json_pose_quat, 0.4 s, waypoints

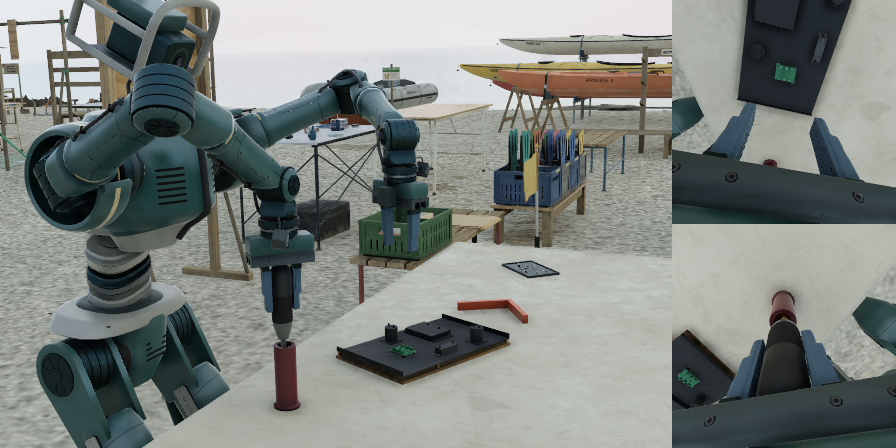R 342 -52 951, 0 0 -100, -71 -70 0, 36. L 446 234 1005, -1 1 -100, 91 -41 -1, 58. Base. Camera 1066 -1271 1379, -44 87 -20, 90 45 -3
{"right": {"position": [0.342, -0.052, 0.951], "rotation": [0.001, -0.923, 0.385, 0.002], "gripper": 0.036}, "left": {"position": [0.446, 0.234, 1.005], "rotation": [0.006, -0.838, -0.545, 0.002], "gripper": 0.058}, "base": [0.000, 0.000, 0.000]}

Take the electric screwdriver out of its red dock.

{"right": {"position": [0.343, -0.052, 1.024], "gripper": 0.000}, "left": {"position": [0.446, 0.235, 1.005]}}
